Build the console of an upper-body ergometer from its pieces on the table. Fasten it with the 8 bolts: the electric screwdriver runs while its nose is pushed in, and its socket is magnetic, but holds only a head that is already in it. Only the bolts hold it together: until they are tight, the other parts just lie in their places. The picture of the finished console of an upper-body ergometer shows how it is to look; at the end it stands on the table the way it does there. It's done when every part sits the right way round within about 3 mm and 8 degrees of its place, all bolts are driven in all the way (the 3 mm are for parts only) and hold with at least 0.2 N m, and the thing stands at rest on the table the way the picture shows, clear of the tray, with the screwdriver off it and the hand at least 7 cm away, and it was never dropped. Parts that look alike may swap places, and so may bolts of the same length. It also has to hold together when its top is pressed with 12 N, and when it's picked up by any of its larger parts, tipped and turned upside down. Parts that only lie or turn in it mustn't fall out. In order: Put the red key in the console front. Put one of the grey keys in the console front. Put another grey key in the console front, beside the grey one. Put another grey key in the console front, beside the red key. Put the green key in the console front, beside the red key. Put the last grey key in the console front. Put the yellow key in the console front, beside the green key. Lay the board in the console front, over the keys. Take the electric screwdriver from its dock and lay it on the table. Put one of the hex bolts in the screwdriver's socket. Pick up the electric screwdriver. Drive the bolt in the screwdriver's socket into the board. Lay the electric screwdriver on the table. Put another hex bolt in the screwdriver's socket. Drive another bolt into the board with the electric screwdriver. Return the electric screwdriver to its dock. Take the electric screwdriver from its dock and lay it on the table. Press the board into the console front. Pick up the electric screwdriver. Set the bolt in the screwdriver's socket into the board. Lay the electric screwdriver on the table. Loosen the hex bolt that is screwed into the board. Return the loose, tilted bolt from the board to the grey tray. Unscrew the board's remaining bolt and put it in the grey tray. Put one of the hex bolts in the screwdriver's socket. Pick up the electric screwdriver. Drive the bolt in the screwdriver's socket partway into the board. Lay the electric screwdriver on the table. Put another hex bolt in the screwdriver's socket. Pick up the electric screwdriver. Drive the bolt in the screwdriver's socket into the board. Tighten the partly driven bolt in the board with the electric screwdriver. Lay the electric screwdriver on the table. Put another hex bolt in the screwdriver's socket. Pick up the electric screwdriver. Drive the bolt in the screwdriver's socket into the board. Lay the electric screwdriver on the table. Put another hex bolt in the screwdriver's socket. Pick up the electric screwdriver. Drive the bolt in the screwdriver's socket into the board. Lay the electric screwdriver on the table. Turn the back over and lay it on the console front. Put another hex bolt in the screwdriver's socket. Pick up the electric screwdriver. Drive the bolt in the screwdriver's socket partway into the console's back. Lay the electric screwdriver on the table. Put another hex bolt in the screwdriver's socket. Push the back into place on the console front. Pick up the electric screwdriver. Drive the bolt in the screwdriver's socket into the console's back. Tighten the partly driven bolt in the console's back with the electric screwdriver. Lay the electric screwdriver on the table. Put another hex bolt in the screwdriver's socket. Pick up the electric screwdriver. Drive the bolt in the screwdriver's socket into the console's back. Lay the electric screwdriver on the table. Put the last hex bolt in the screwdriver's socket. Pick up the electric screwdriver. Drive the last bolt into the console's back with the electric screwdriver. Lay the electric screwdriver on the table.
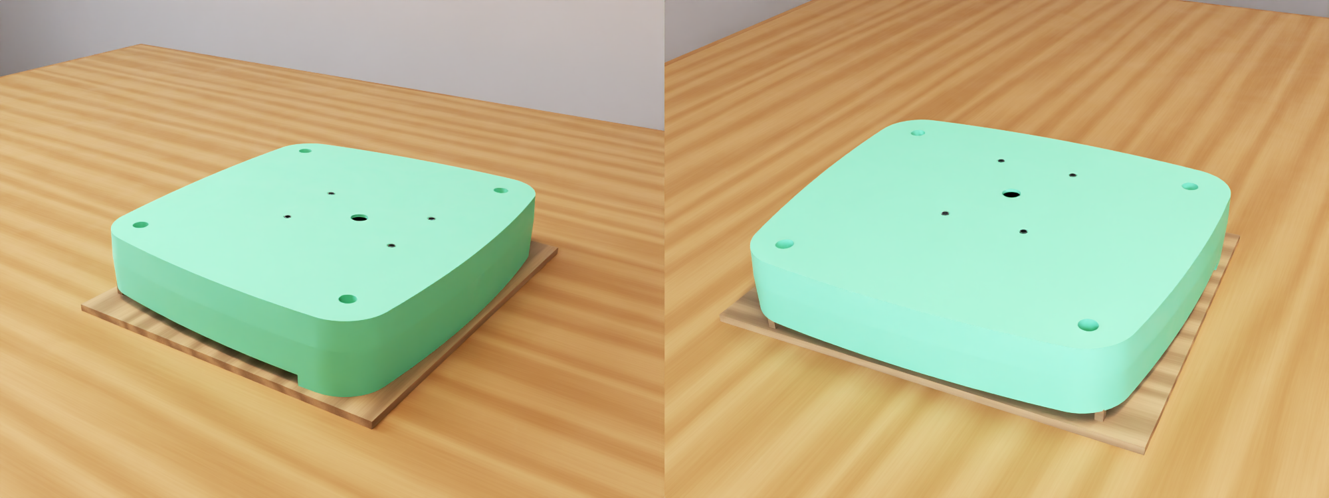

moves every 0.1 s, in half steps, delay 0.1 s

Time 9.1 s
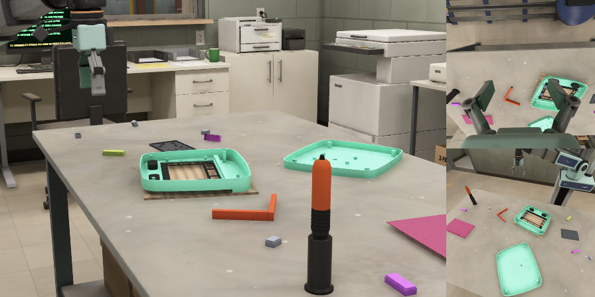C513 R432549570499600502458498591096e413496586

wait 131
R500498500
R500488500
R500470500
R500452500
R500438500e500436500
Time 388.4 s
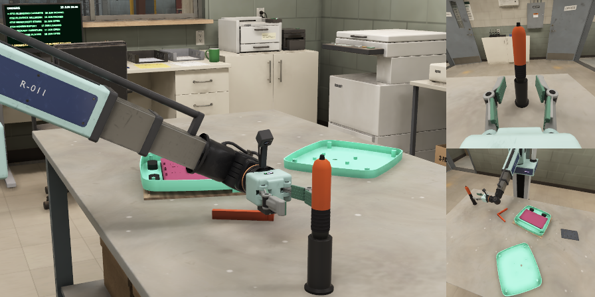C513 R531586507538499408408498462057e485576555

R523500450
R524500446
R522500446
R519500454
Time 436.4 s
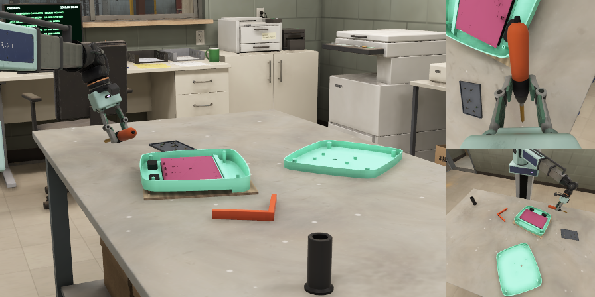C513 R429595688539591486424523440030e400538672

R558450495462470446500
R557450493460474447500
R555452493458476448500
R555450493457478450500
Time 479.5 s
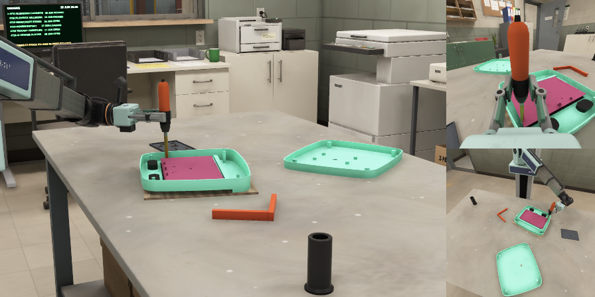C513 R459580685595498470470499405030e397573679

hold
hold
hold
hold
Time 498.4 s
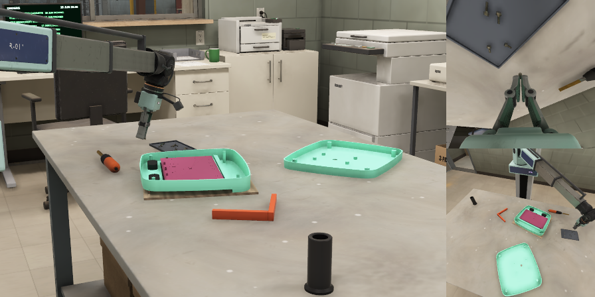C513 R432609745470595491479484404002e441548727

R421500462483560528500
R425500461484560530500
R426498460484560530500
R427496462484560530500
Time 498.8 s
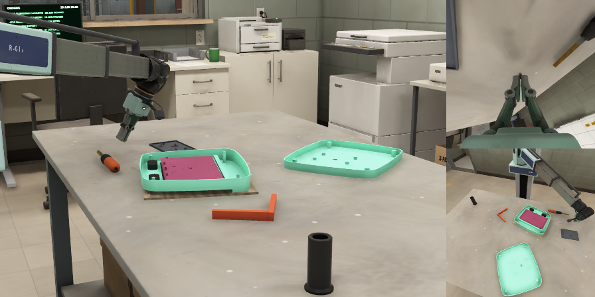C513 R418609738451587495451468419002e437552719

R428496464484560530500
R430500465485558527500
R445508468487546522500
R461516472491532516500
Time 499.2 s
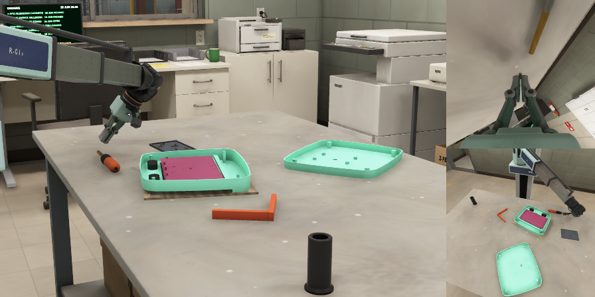C513 R405608731437578507433451444002e433556706

R481526478495518510500
R493530483
R498522490
R500512496
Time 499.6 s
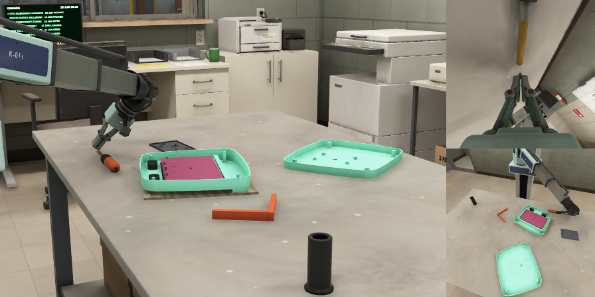C513 R402612727434574511431445453002e431561699

hold
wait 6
R502500499
R504500494
R508500488
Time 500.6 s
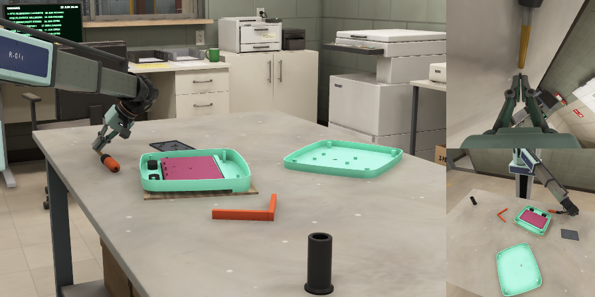C513 R402613727434574511431445453002e431562698

R511502483
R511502483
R508502486
R505502490
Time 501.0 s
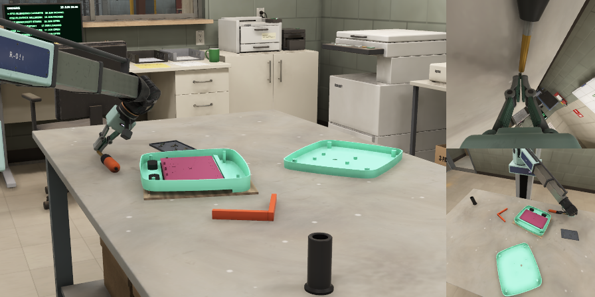C513 R403613725434574512431445453002e432562696

R501500491
R502500493499502498500
R500498496500502496500
R500496496503502490500
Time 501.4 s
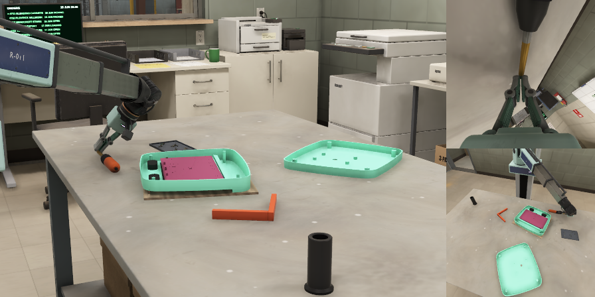C513 R404614723434574512430445454002e433562694

R500494494506504483500
R498494494507506474500
R498496494507508463500
R496496495507508457500
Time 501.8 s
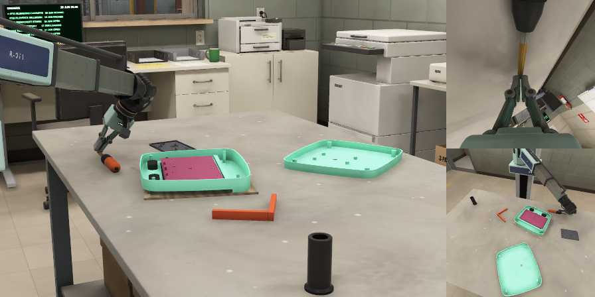C513 R404613722441579515425453454002e429559691

R496496495508508454500
R497496497510508453500
R495496498510506453500
R497496497512506454500
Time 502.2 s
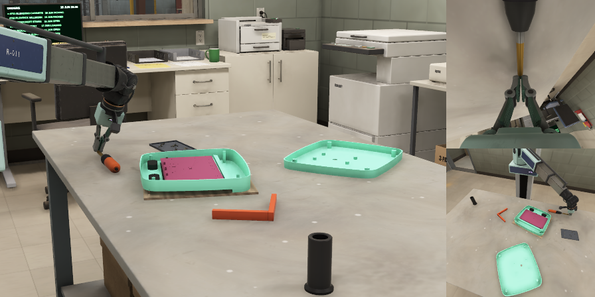C513 R404613722464591521413476456002e416553687

R494496496512506454500
R496498495515506456500
R496500495515506456500
R496500495517504457500
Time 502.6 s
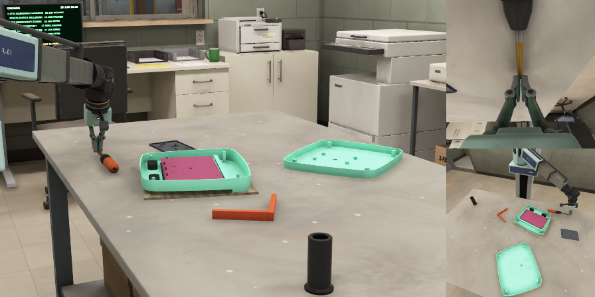C513 R404612721491595529409504459002e402551681

R496500495517504457500
R494500496515504456500
R494500496513504456500
R494500496513504456500
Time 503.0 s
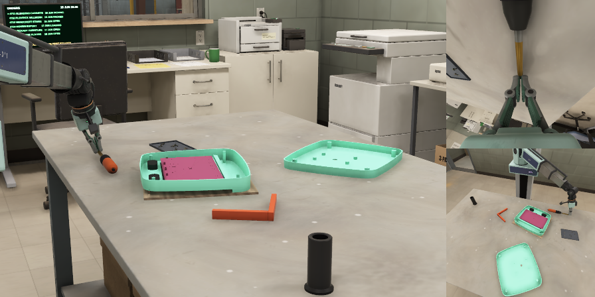C513 R404612721516591538412531463002e389553675

R496502495512502459500
R497502497508502467500
R501502497497500486500
R502502499486500508500
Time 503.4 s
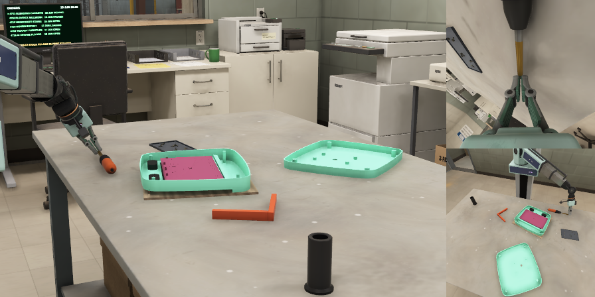C513 R404612720538582543422553468002e378558672

R506500498478500526500
R506500498475500535500
R507500497477500541500
R506500500480500542500
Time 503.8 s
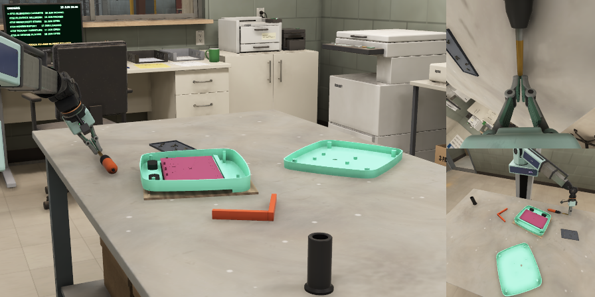C513 R404613720533587536419546464002e382555676

R503498503483500539500
R501498508485500534500
R499498509490500523500
hold
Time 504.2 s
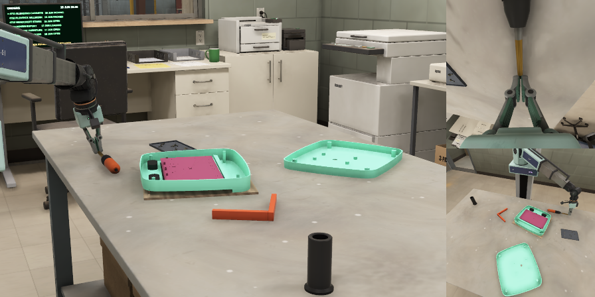C513 R405613720511596526411521460002e393551682

hold
hold
hold
hold
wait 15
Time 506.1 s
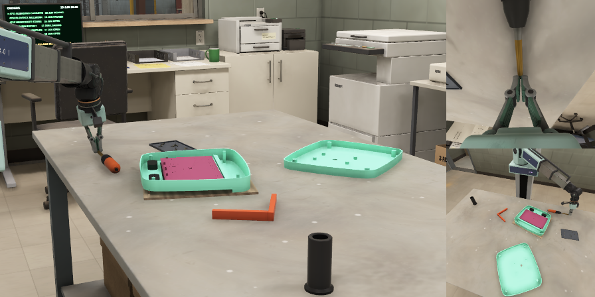C513 R404613721504597522410513459002e396550684

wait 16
R500500500500500500514
R500500500500500500505
hold
hold
hold
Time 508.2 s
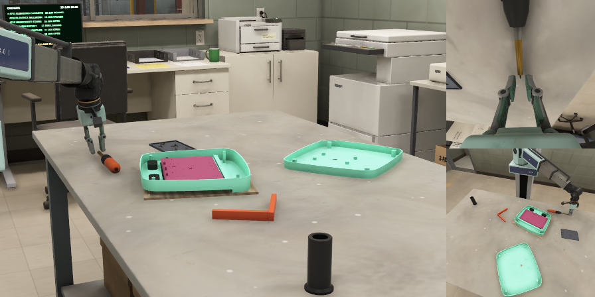C513 R404613721504597522410513459017e396550684

hold
R500492500
R501476502
R504464494498500501510
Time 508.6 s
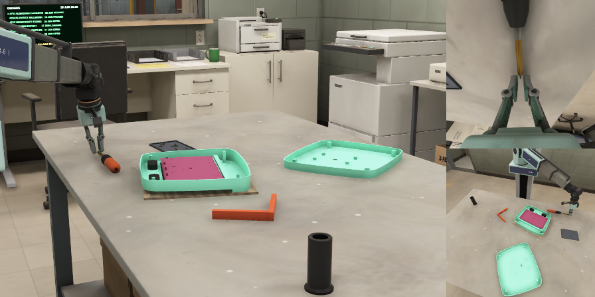C513 R404613721504597522410513459011e396550684

R512464472494500500500
R524474441486500503522
R537488408480502504500
R544496388474502506508
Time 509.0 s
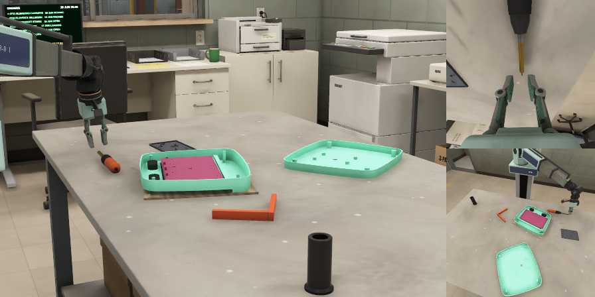C513 R406607717503598519410511459035e398545682

R550500382472502505500
R548500393474502504503
R538500416480502504500
R525500443486502503500
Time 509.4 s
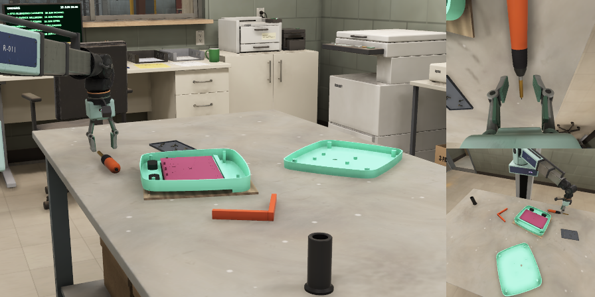C513 R414606697500600504409502459048e406543672

hold
hold
hold
R500500500
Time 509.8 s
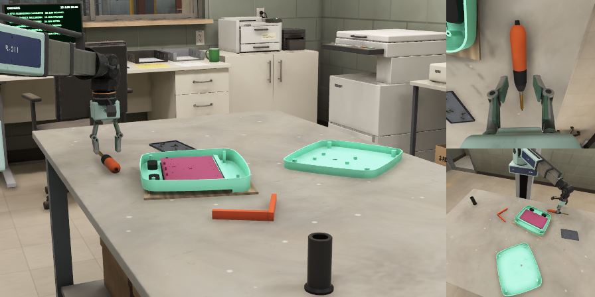C513 R417606690499600498409498459048e409543668

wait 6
R500502500
R500512500
R502524499
R502536499
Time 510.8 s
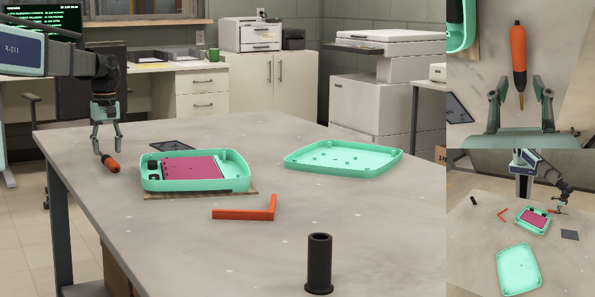C513 R417607690499600498409498459048e409543668

R501542502
R501538502
R499530503
R500518500
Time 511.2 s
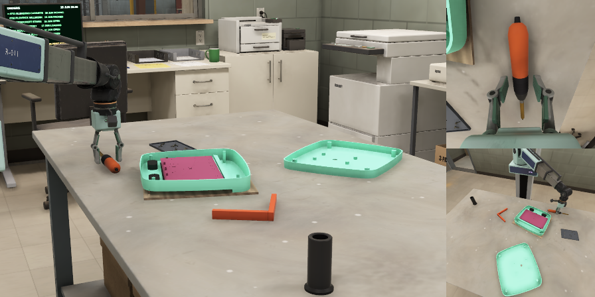C513 R418614690499600498409498459048e409549669

hold
R500502500
R500500500500500500460
R500500500500500500460
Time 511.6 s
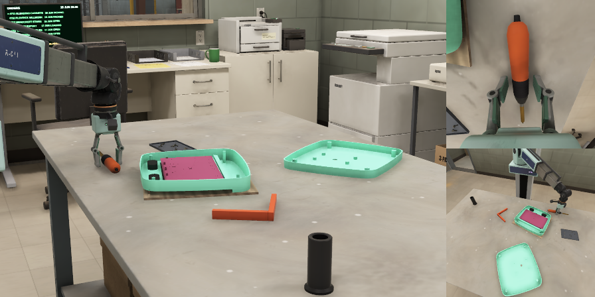C513 R418616690499600498409498459048e409551669

R500500500500500500460
R500500500500500500461
hold
hold
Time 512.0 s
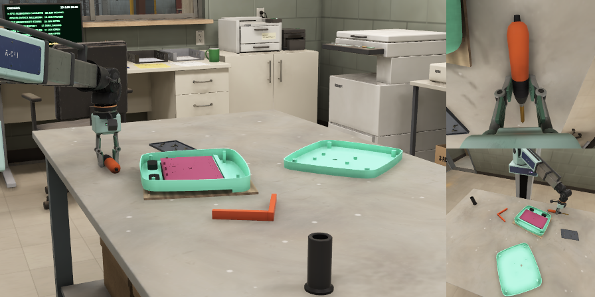C513 R418616690499600498409498459029e409551669

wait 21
R500492500
R500474500
R501456497500502500500
R506444493501510504500
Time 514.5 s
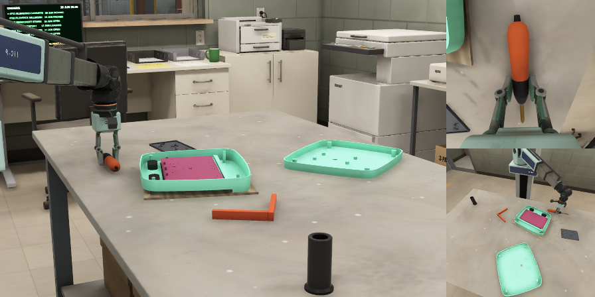C513 R418614690499600498409498459029e409550669

R512450487503522512500
R522468479506538521500
R528486472506552528500
R533498468508560531500
